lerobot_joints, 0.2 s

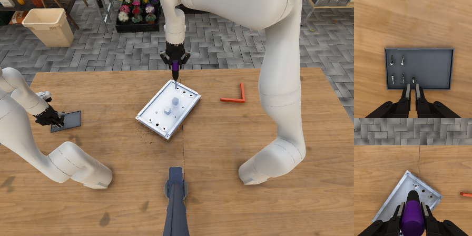R joints 33 38 -4 70 3 72 -37, 517 -9 218, 1 0 -100, 0 -100 0, 31. L joints -48 33 -5 123 7 25 23, 316 576 46, 0 0 -100, 24 -97 0, 8. Camera -94 -2 808, 49 -1 -87, -2 -100 0
{"right_j1.pos": 32.7, "right_j2.pos": 37.6, "right_j3.pos": -4.2, "right_j4.pos": 69.7, "right_j5.pos": 2.7, "right_j6.pos": 72.3, "right_j7.pos": -36.8, "right_grip.pos": 36, "left_j1.pos": -47.5, "left_j2.pos": 32.8, "left_j3.pos": -5.0, "left_j4.pos": 123.0, "left_j5.pos": 7.0, "left_j6.pos": 24.7, "left_j7.pos": 23.0, "left_grip.pos": 9}

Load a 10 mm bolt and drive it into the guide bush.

{"right_j1.pos": 32.6, "right_j2.pos": 37.7, "right_j3.pos": -4.3, "right_j4.pos": 70.7, "right_j5.pos": 2.7, "right_j6.pos": 70.9, "right_j7.pos": -36.8, "right_grip.pos": 1, "left_j1.pos": -47.5, "left_j2.pos": 32.8, "left_j3.pos": -4.9, "left_j4.pos": 123.0, "left_j5.pos": 7.0, "left_j6.pos": 24.7, "left_j7.pos": 23.0, "left_grip.pos": 10}
